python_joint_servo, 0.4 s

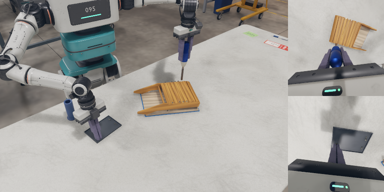R joints 69 36 -88 89 -113 72 -141, 529 -170 17, 17 5 -98, -29 96 0, 2. L joints 90 68 -80 105 -88 99 -141, 435 360 217, 1 0 -100, 3 -100 0, 37. Torso joints 356. Base. Camera 1226 -339 809, -67 39 -63, 51 86 0
right.servo_j([1.212, 0.634, -1.528, 1.552, -1.971, 1.254, -2.469])
right.gripper.move(0.002)
left.servo_j([1.570, 1.186, -1.392, 1.828, -1.534, 1.734, -2.462])
left.gripper.move(0.037)
torso.move(0.356)
base.move(0.000, 0.000, 0.000)

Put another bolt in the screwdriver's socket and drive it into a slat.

right.servo_j([1.230, 0.562, -1.526, 1.428, -1.883, 1.328, -2.541])
right.gripper.move(0.007)
left.servo_j([1.572, 1.184, -1.391, 1.828, -1.533, 1.737, -2.461])
left.gripper.move(0.027)
